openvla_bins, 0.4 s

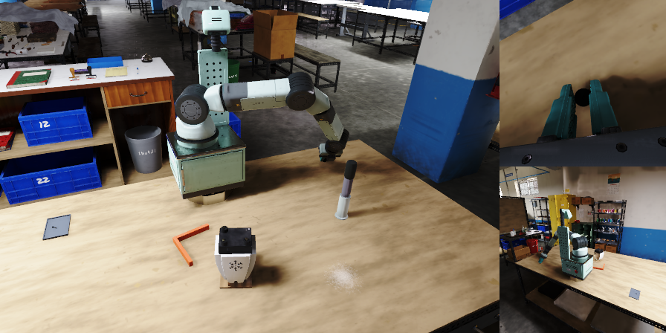R 355 -40 1564, -3 33 95, 100 -1 4, 21. Camera 797, 1 -86 -52

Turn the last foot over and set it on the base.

87 106 91 114 126 123 52
